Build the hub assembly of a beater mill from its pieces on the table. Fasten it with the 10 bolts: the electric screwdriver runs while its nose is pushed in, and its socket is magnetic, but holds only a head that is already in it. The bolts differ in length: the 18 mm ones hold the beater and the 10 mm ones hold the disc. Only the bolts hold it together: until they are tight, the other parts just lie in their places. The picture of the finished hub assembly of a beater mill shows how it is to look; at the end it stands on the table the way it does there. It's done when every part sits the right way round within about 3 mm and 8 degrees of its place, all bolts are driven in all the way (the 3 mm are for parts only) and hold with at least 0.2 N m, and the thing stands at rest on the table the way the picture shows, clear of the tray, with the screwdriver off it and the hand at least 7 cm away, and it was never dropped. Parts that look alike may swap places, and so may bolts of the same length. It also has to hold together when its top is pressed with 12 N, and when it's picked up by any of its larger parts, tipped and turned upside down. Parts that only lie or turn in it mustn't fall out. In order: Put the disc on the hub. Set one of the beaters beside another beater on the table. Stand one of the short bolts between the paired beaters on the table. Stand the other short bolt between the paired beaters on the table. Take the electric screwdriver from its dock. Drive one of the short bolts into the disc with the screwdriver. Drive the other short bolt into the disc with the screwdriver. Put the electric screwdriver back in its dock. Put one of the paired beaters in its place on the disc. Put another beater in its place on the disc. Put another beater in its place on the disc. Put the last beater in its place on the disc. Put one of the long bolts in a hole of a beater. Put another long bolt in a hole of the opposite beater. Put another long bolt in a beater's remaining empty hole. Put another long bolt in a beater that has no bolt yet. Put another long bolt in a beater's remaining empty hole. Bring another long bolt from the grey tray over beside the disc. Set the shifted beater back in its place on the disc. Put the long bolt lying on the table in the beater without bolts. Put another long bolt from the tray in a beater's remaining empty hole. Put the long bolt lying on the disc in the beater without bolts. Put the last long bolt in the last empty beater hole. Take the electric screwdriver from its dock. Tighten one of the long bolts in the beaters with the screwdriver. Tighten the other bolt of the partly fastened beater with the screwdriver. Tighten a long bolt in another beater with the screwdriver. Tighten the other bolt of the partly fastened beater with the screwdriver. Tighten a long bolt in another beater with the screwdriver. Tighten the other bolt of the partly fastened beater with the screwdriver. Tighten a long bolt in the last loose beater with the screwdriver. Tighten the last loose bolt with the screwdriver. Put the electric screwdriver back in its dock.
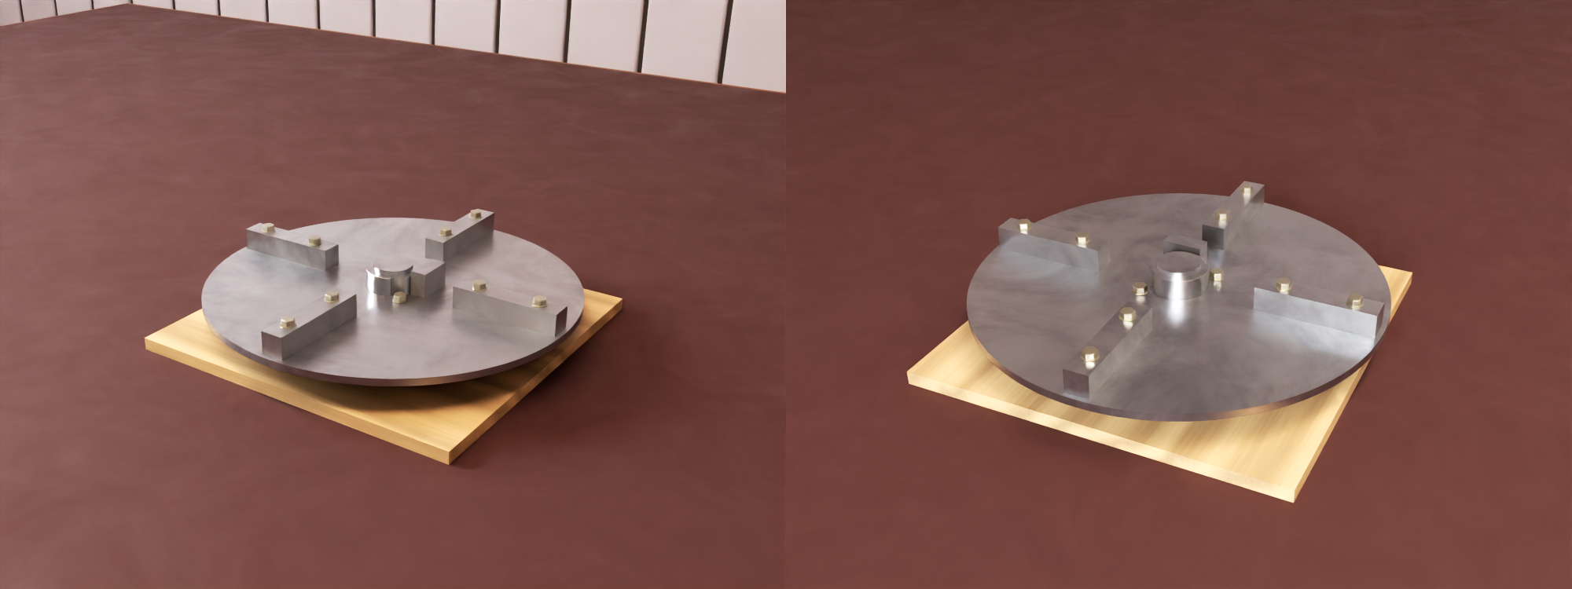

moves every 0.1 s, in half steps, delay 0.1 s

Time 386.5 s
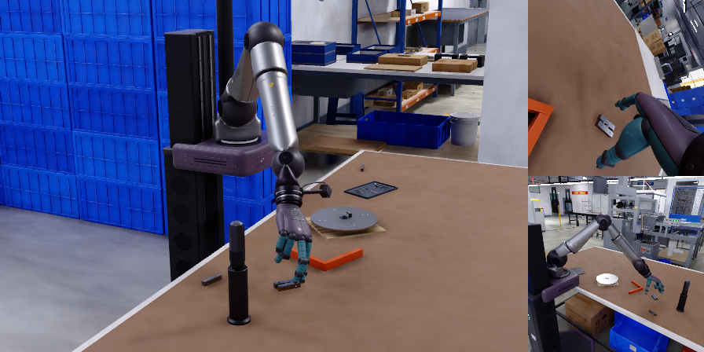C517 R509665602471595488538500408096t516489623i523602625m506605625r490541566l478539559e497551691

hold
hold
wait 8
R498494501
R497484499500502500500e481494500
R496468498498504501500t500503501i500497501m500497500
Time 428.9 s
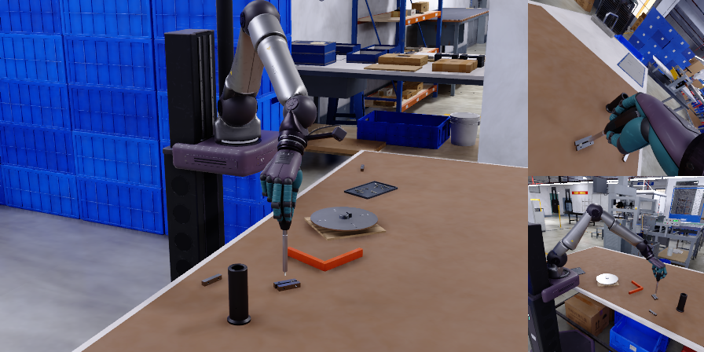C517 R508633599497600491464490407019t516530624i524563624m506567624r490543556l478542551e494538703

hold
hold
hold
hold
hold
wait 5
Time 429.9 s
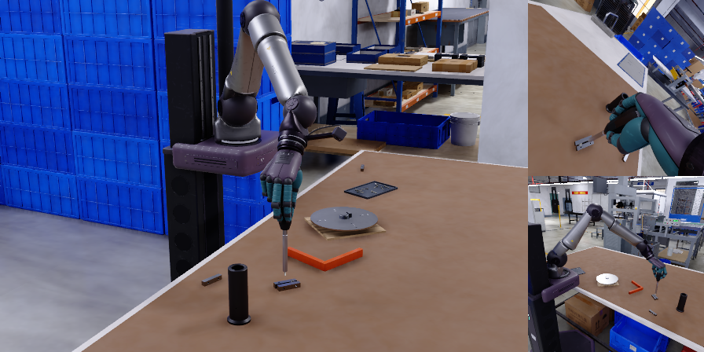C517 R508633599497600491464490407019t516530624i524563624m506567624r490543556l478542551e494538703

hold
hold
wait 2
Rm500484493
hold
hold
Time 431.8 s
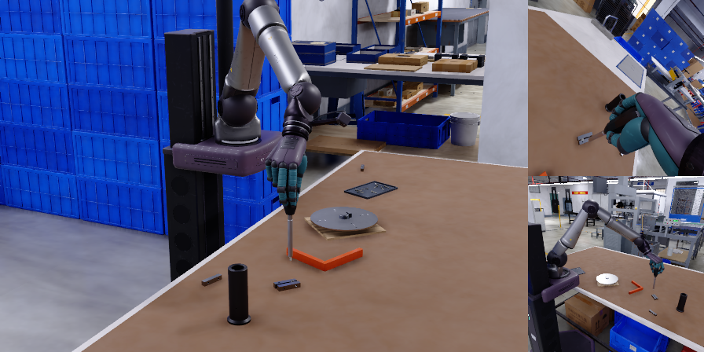C517 R511625605497600491464490407019t516530624i524563624m507567624r490543556l478542551e494534708

R541458595
R544466600
R546472603
R549478604
R548482602
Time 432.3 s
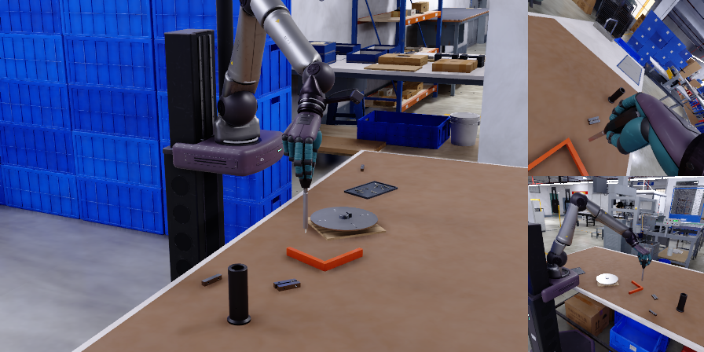C517 R521617627497599490464490407019t516530624i524563624m507567624r490543556l478542551e493525724

R549486600
R550492601
R552496605
R553498606
R553500606
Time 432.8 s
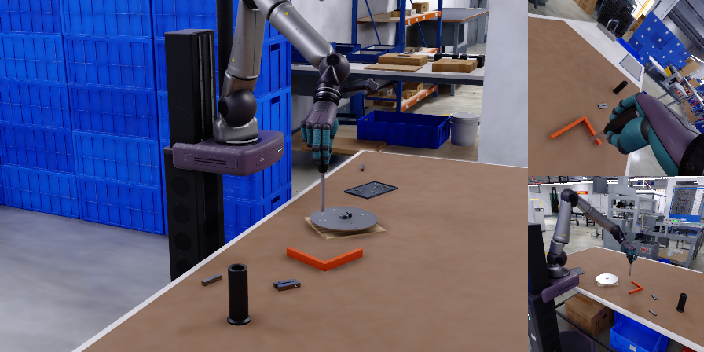C517 R533616649497599490464490407019t516530624i524563624m507567624r490543556l478542551e492521737

R554506604
R553510602
R552514597i497489497e505500508
R549516592
R544522586t503529488
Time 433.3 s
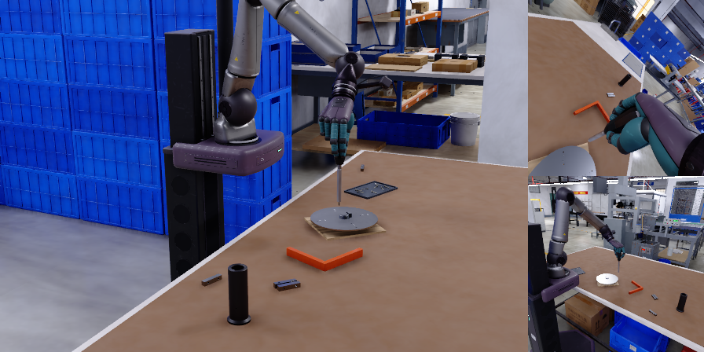C517 R545618672497599490464490407019t516530624i523563625m507567624r490543556l478542551e492520743

R540526579500500500500
R534530571
R526532557
R516530542
R510526529
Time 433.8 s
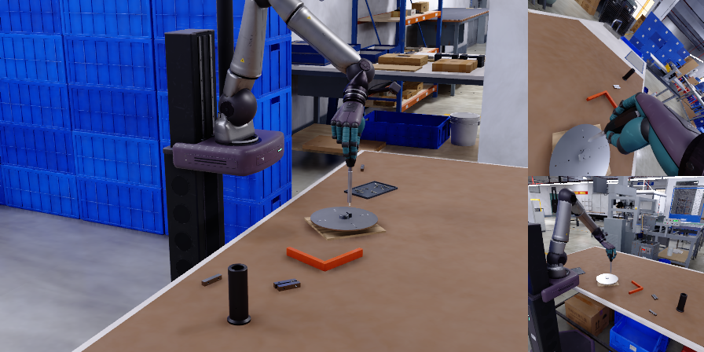C517 R554624688497599490464489407019t516530624i523563625m507567624r490543556l478542551e497521743

R505526518
R502522511
R501518504
R499510503
Rt502528489
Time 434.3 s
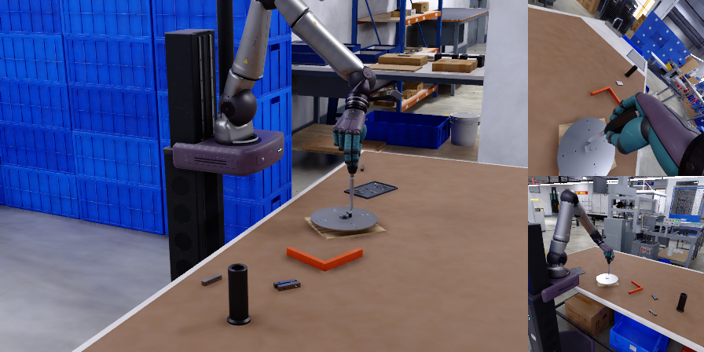C517 R555630691497599490464490407019t516530624i523563625m507567624r490543556l478542551e501522742

hold
hold
hold
hold
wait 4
Ri499489496
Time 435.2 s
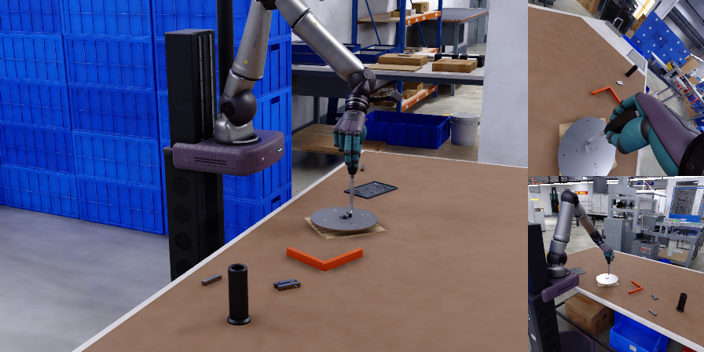C517 R555630691497599490464490407019t516530624i523563625m507567624r490543556l478542551e501522741

hold
hold
Rt501528488
hold
hold
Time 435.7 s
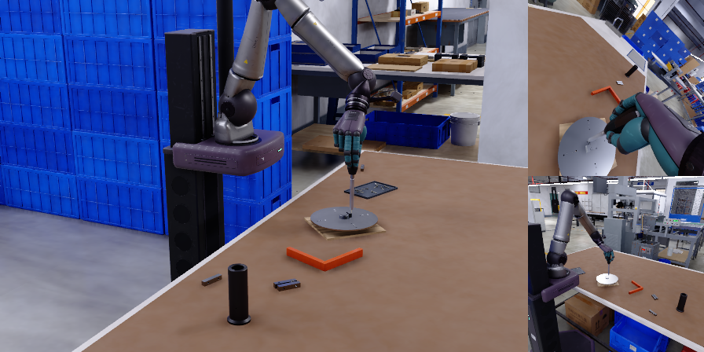C517 R555630691497599490464490407019t516530624i523563625m507567624r490543556l478542551e501522741

hold
hold
hold
Rt502528489
hold
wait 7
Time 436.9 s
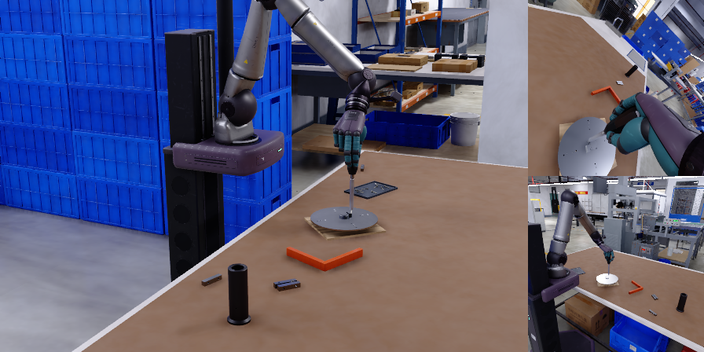C517 R555630691497599490464490407019t515530624i523563625m507567624r490543556l478542551e501522741

hold
hold
hold
hold
Rt503528489
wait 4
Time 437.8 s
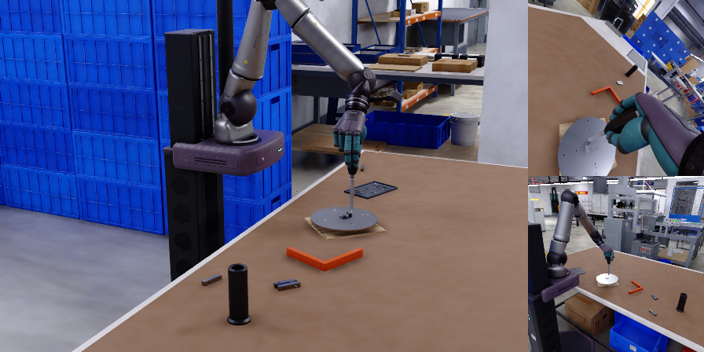C517 R555630691497599490464490407019t516530624i523563625m507567624r490543556l478542551e501522741

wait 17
Rt502528489
hold
hold
hold
R497500499
R496506501
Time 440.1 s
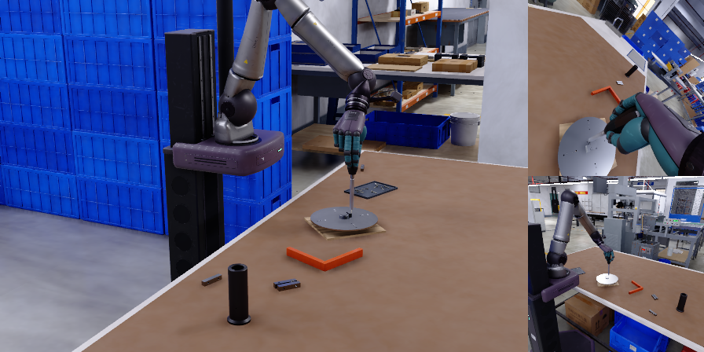C517 R555630691497599490464490407019t516530624i523563625m507567624r490543556l478542551e501522741

R496512501
R494516502
R496516501
R496514501
R497510499
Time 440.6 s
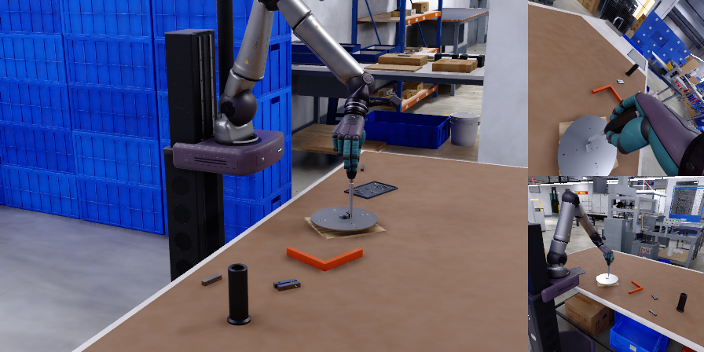C517 R555634692497599490464490407019t516530624i523563625m507567624r490543556l478542551e503523741

Ri499490497
hold
hold
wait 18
Rm498483493
hold
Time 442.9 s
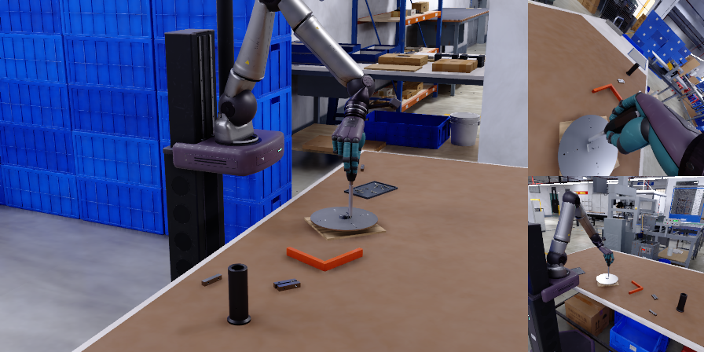C517 R555635692497599490464490407019t516530624i524563625m507567624r490543556l478542551e504523740

hold
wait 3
Rt501528489
hold
R498500501
hold
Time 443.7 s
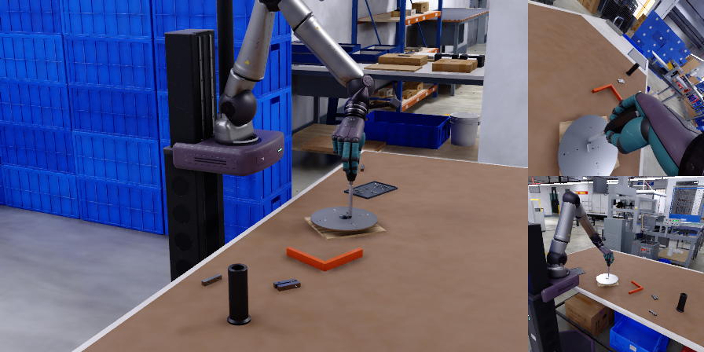C517 R555635691497599490464490407019t516531624i524563625m505567624r490543556l478542551e504523740

R498502501
R497502499
R497502499t500528489
hold
R497500499i498489496
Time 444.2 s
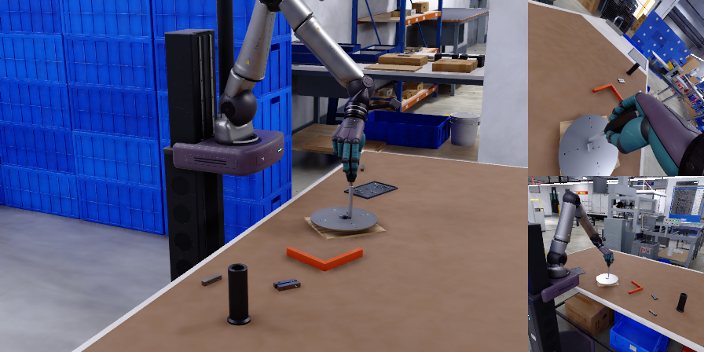C517 R555636692497599490464490407019t516531624i524563625m505567624r490543556l478542551e504524740

hold
hold
hold
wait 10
Rt500528489
hold
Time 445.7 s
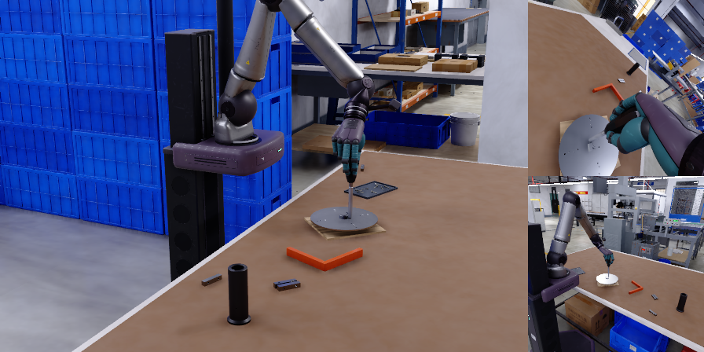C517 R555636692497599490464490407019t516531624i523563625m505567625r490543556l478542551e505524740

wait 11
R498498501
R498500501
hold
R497502499
hold
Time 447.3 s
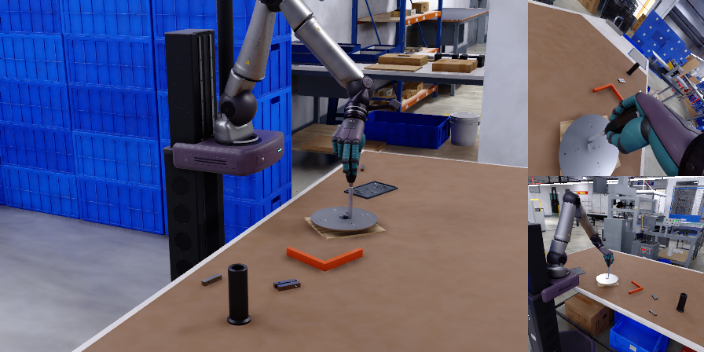C517 R555636692497599490464490407019t515530624i523563624m505567625r490543556l478542551e505524740

R497504499
R497506499
hold
R497506499
R497508499
R498508501
R498508501
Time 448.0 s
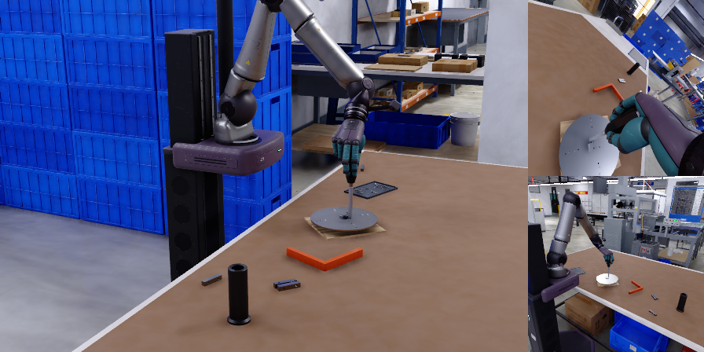C517 R555637691497599490464490407019t515531624i523563624m505567625r490543556l478542551e505524740

R496508501i499490497
hold
hold
R496506498
hold
